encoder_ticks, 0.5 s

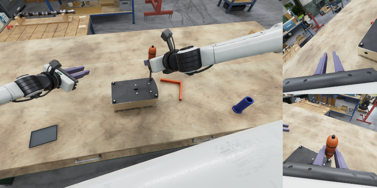R joints 98 52 -120 120 -157 52 91, 575 -188 970, 78 14 -61, 18 -98 0, 32. L joints 75 43 -103 85 -146 11 -151, 670 127 907, 70 -50 -51, -70 -64 -32, 22. Torso joints 405. Base. Head -16 55. Camera 140 -20 1363, 56 -16 -82, -28 -96 0
3167,2636,680,3413,266,2634,3078,32,2906,2532,874,3010,388,2177,327,22,405,0,0,2048,1865,2670

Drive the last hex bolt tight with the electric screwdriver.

3167,2637,681,3407,268,2628,3074,0,2906,2532,874,3011,388,2177,327,22,405,0,0,2048,1866,2670
